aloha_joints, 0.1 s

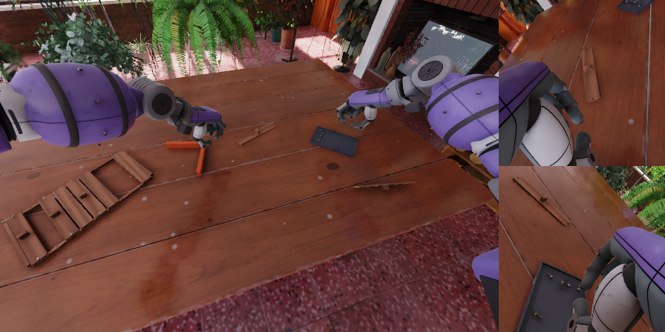R joints 65 60 -16 68 89 -68 -48, 561 -461 84, 8 4 -100, 84 54 9, 5, tips 18 32 106, 18 61 108, 6 44 74, -10 40 66. L joints 123 18 -112 74 100 -30 -2, 618 -45 77, 3 -4 -100, -56 83 -6, 5, tips 18 -33 106, 18 -61 108, 6 -43 74, -10 -41 66. Torso joints 360. Base. Head -17 50. Camera 180 -22 474, 61 -19 -77, -29 -96 0
[2.153, 0.313, -1.958, 1.295, 1.741, -0.521, -0.043, 0.05, 0.018, -0.033, 0.106, 0.018, -0.061, 0.108, 0.006, -0.043, 0.074, -0.010, -0.041, 0.066, 1.126, 1.051, -0.287, 1.194, 1.557, -1.188, -0.834, 0.05, 0.018, 0.032, 0.106, 0.018, 0.061, 0.108, 0.006, 0.044, 0.074, -0.010, 0.040, 0.066, 0.360, 0.000, 0.000, 0.000, -0.296, 0.874]

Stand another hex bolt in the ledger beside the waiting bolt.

[2.153, 0.313, -1.958, 1.295, 1.741, -0.521, -0.043, 0.05, 0.018, -0.033, 0.106, 0.018, -0.061, 0.108, 0.006, -0.043, 0.074, -0.010, -0.041, 0.066, 1.081, 1.026, -0.281, 1.170, 1.558, -1.147, -0.875, 0.05, 0.018, 0.033, 0.106, 0.018, 0.061, 0.108, 0.006, 0.044, 0.074, -0.010, 0.040, 0.066, 0.359, 0.000, 0.000, 0.000, -0.295, 0.874]
